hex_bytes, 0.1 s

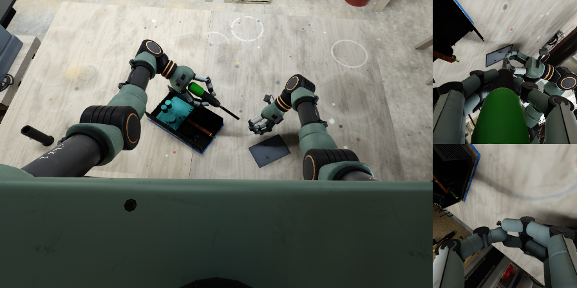R 147 759 346, -53 79 -30, 80 58 13, 0, tips 0 -6 128, 12 4 130, -12 4 130. L -28 645 428, 78 55 -29, 62 -62 48, 20, tips 0 19 145, 12 -17 146, -12 -19 146. Base. Camera 830, 0 93 36, 100 0 0

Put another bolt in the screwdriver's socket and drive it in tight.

84B7D080785E7FD72AFFF80080D8028008008008008008008058007FF800800800F5D800800800800800800800800800800800800
